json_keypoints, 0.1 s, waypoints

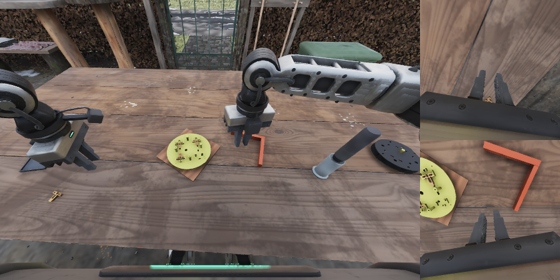R 384 -95 106, -1 0 -100, 18 -98 0, 15. L 317 324 100, 1 0 -100, -98 -21 -1, 19. Base. Head 0 50. Camera 117 0 432, 64 0 -77, 0 -100 0
{"right": {"points": [385.6, -94.0, 225.6, 381.1, -77.3, 105.6, 387.5, -111.8, 105.7]}, "left": {"points": [316.6, 324.3, 220.4, 298.3, 319.8, 100.3, 336.7, 328.2, 100.6]}, "base": [0.0, 0.0, 0.000], "head": [0.000, 0.874]}

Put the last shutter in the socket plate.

{"right": {"points": [385.7, -92.0, 226.2, 381.2, -76.9, 106.0, 387.6, -111.4, 106.5]}, "left": {"points": [288.7, 379.3, 208.1, 272.3, 366.6, 88.0, 306.4, 391.7, 88.2]}, "base": [0.2, -0.2, -0.001], "head": [-0.004, 0.857]}
